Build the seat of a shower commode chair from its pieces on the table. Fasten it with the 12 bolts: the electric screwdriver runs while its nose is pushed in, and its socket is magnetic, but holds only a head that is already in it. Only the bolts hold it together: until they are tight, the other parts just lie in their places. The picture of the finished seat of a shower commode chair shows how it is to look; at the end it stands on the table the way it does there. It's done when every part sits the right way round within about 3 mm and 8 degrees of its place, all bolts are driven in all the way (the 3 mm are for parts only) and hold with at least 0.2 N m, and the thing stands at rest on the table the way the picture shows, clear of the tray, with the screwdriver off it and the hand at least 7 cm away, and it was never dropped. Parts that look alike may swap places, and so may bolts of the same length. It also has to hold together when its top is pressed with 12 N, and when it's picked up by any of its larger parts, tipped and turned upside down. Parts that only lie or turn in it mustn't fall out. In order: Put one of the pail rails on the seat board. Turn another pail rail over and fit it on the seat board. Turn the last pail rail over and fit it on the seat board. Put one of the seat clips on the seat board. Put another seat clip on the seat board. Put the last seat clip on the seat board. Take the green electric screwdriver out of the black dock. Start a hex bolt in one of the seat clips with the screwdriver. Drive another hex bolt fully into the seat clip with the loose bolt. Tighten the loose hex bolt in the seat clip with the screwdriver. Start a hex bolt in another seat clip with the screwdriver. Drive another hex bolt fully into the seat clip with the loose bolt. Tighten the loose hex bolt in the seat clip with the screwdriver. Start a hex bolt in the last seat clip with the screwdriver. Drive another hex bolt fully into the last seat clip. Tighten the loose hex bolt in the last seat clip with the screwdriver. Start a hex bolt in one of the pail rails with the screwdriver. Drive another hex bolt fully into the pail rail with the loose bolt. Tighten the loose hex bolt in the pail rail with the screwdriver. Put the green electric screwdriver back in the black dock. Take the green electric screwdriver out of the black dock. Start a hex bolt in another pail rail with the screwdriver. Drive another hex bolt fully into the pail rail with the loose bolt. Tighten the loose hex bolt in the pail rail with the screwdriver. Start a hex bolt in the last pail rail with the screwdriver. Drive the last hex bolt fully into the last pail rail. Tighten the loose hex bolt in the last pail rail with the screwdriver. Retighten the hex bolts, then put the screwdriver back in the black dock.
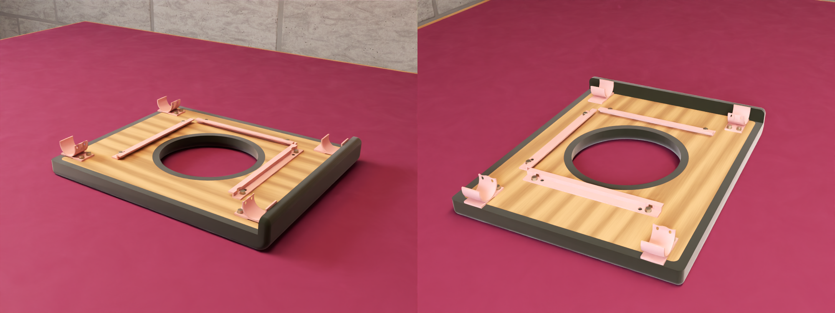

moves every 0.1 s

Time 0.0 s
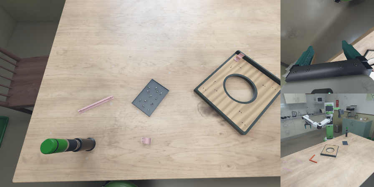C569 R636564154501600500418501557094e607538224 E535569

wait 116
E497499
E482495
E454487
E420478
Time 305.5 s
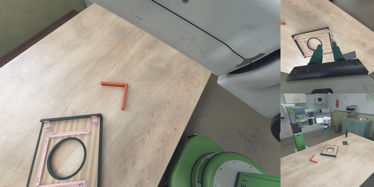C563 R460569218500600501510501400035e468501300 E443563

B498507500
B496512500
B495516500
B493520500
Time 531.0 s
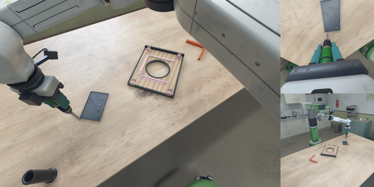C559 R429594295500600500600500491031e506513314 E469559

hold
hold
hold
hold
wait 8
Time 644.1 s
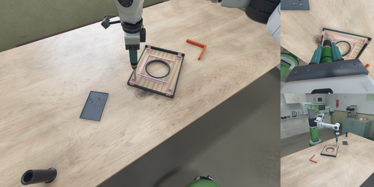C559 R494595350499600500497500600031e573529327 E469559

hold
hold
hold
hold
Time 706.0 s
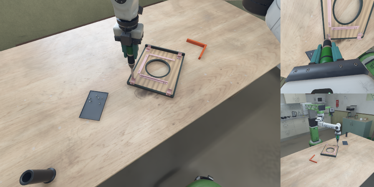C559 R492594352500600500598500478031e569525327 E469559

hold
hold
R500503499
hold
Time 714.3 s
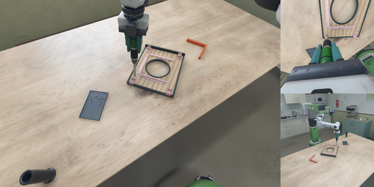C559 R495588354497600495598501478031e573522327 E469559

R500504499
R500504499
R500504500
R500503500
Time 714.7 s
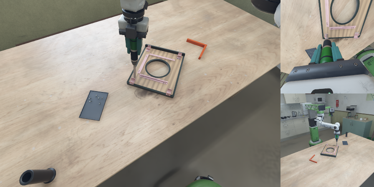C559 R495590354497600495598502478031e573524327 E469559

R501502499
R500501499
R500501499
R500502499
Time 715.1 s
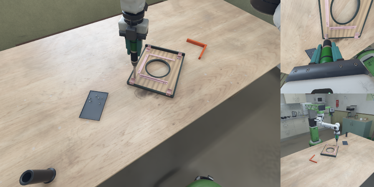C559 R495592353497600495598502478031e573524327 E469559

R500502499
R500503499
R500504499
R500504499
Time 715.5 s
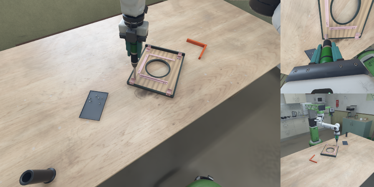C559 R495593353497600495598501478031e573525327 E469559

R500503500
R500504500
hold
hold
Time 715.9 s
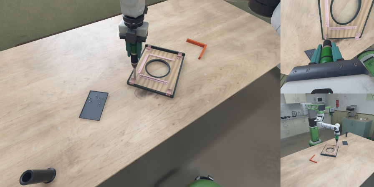C559 R495594353497600495598501478031e573525327 E469559

R500503500
hold
hold
R501503500500500500500
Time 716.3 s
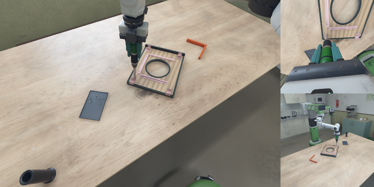C559 R495594353497600494598501478030e573526327 E469559

hold
hold
R500503499
hold
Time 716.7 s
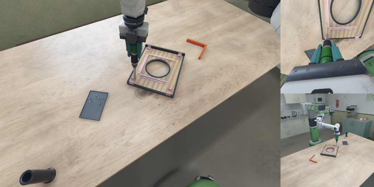C559 R495594353497600495598501478031e573526327 E469559

R501504500
hold
hold
R500503499
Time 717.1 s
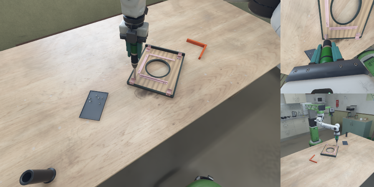C559 R496594353497600494598502478031e573526327 E469559

hold
hold
hold
hold
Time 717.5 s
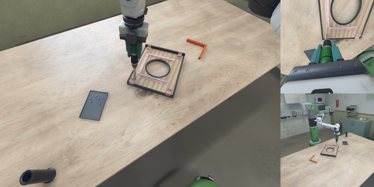C559 R495594353497600495598501479031e573526327 E469559

hold
hold
hold
hold
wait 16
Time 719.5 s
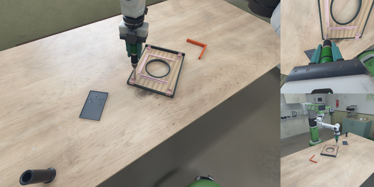C559 R495594353497600495598501478031e573526327 E469559

hold
hold
hold
hold
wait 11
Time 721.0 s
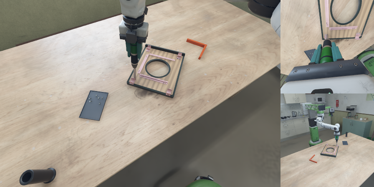C559 R495594353497600495598501478031e573526327 E469559

hold
hold
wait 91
R501501500
R502500500499500501500
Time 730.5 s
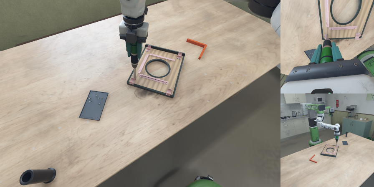C559 R495594353497600495598501478031e573526327 E469559

R506499501498500503500
R510501503497500507500
R516503506495500512500
R521505508493501515500
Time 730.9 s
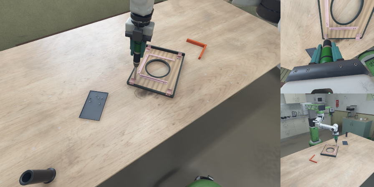C559 R499594355487599491597511478031e581530325 E469559

R524507509492501518500
R524508508493500518500
R520508506494500516500
R514506505495500511500
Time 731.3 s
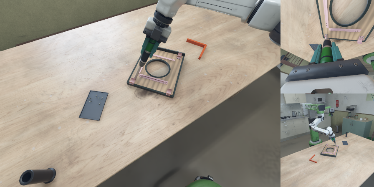C559 R509597358462590481591533475031e596543318 E469559

R508502503496500507500
R504497501498500504500
R501490500
R500487500
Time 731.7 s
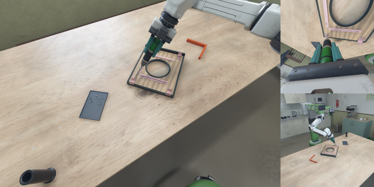C559 R511597359456587478588539474031e598546317 E469559

R500488500
R500490500
R500489500
R497487498500500499500
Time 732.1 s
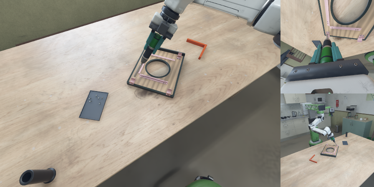C559 R511592359456587478588539474031e598543317 E469559

R490484493501500498500
R479483487501501496500
R466487481502501494500e480486511
R456492475503502492500
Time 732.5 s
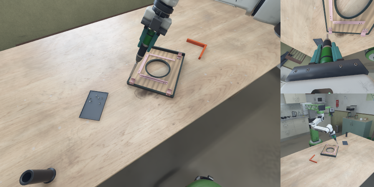C559 R503586354461590480590534473031e594537320 E469559

R450495469504502491500
R448494467504502490500
R446495467504502490500
R445495468505502490500
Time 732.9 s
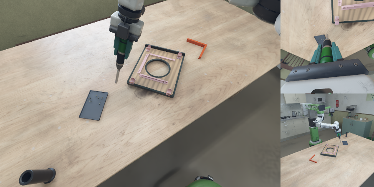C559 R481584341474596487594521472031e575528326 E469559

R445495468505502490500
R445495468505503490500
R446496467505503490500
R448496467505502491500
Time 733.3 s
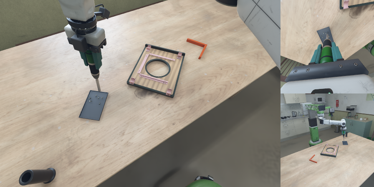C559 R457583327489599495595509470031e545519327 E469559

R453498471504502491500
R461502476503502493500
R473509484503501496500
R485516491502500498500
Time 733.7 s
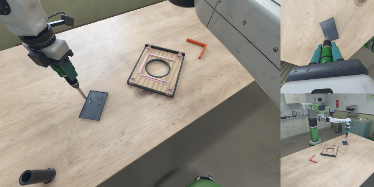C559 R440585317500600500595500468031e522517321 E469559

R494520497
R499519499
R501513500500500500500
R500507499
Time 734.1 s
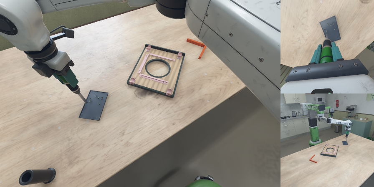C559 R439593316501600501595500468031e519522320 E469559

hold
hold
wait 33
R501499500
R501501502
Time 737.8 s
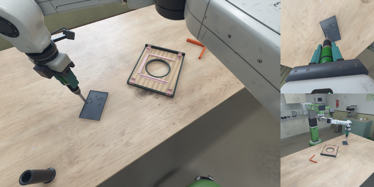C559 R439593316501600501595500468031e519522320 E469559

R502503505
R503505508
R503506510
R502506507
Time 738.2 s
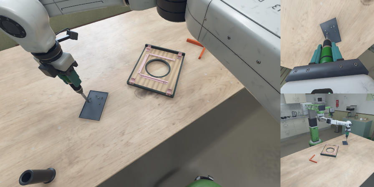C559 R440596319501600500595499468031e520524320 E469559

R501505503
R501503501
R500502500500498500500
R500501499500492500500
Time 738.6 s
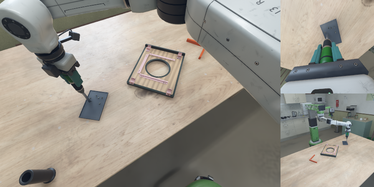C559 R440597320501600500595499469031e520524320 E469559

R499501497500484500500
R499500495500475500500
R499500493500467500500
R500500492500462500500
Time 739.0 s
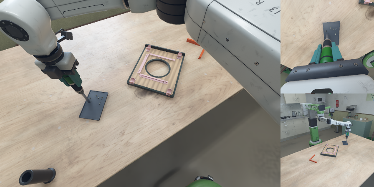C559 R440597319501600501600499502031e520524320 E469559

R500500492499461500500
R499500492499461500500
R499500492500460500500
R500500491500460500500
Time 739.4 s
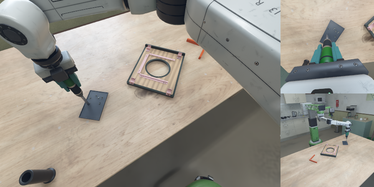C559 R439597316500600501582499557031e520525320 E469559

R500499492500460500500
R500499492499461500500
R500500492499461500500
R500500492500460500500
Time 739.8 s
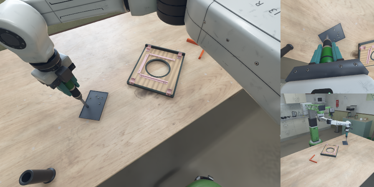C559 R439597312499600500537500593031e520525320 E469559

R499500492500460500500
R500500492500461500500
R500500492500461500500
R500500492499460500500
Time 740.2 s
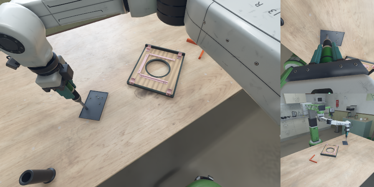C559 R439597309499600501479499598031e520525320 E469559

R500500492499460499500
R501500492500461500500
R501500492500461500500
R501499492499461500500
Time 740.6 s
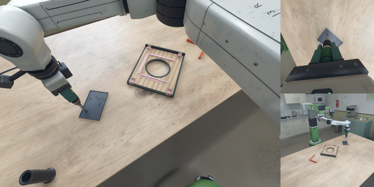C559 R439597306499600500429499570031e520526320 E469559

R500499492499461500500
R500499493500467500500
R499500495500474500500
R498500496500483500500
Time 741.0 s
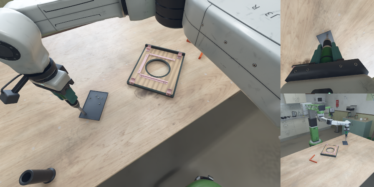C559 R439597303499600499404500529031e520527320 E469559

R497500497500492500500
R495500497
R493500497
R492500497
